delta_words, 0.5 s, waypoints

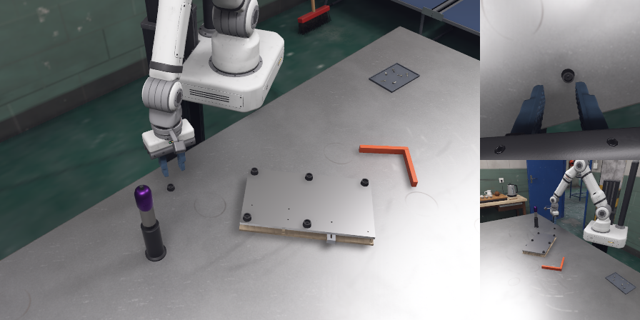R -160 812 787, 0 100 0, -87 0 -49, 33. Base. Camera 1651, 0 71 71, 100 0 0

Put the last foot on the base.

R left 14 down 64 away 2 cw 2 B500500500
